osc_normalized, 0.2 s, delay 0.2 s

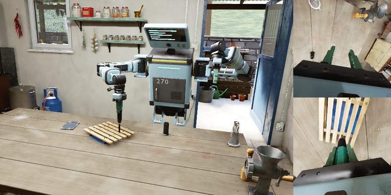R 510 -264 205, 0 0 -100, -100 6 0, 29. L 455 331 441, 42 0 -91, 91 0 42, 44. Base. Camera 1877 245 691, -94 -22 -26, -24 97 3

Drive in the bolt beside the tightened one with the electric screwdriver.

[0.000, 0.000, 0.000, 0.000, 0.000, 0.000, 1.00, 0.000, 0.000, 0.000, 0.000, 0.000, 0.000, 0.20, 0.000, 0.000, 0.000]
